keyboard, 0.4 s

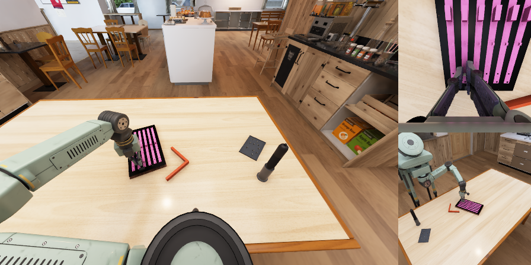R -290 539 345, -1 100 1, 92 1 39, 6. Base. Head -2 45. Camera 575, 0 71 71, 100 0 0

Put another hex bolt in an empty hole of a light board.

> z3
